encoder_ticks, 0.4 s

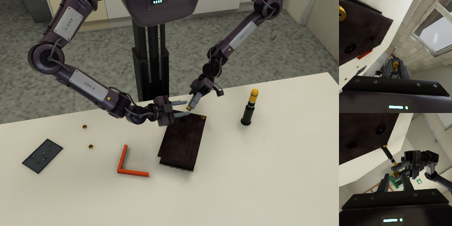R joints 53 51 -115 97 8 34 71, 341 -18 205, 0 97 -26, -86 13 49, 34. L joints 24 48 -106 102 45 10 -21, 338 12 198, 61 -77 -16, 50 22 84, 19. Torso joints 905. Base. Camera 1029 -370 1100, -59 24 -77, 39 92 -1
2655,2626,743,3150,2139,2432,2854,34,2325,2593,847,3205,2556,2158,1807,19,905,0,0,2048

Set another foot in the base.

2646,2611,747,3143,2141,2424,2853,34,2325,2593,847,3205,2556,2158,1807,0,905,0,0,2048
